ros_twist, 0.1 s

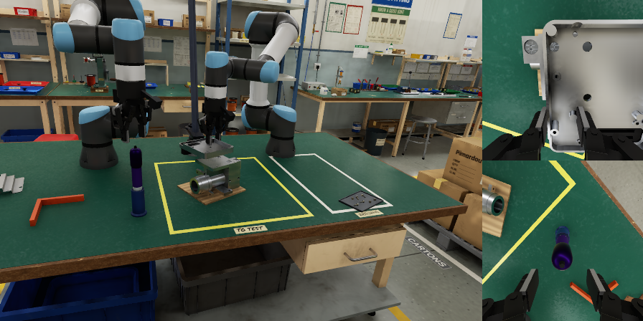R 511 -281 263, 0 0 -100, 71 -71 0, 58. L 346 -4 187, -1 0 -100, 42 -91 0, 34. Camera 1445 -292 544, -88 32 -36, 32 95 7

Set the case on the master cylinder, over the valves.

right_twist: {linear: {x: 0.000, y: 0.001, z: 0.000}, angular: {x: 0.00, y: 0.00, z: 0.00}}
right_gripper: {position: 0.058}
left_twist: {linear: {x: -0.031, y: 0.083, z: -0.043}, angular: {x: 0.00, y: 0.00, z: 0.00}}
left_gripper: {position: 0.000}
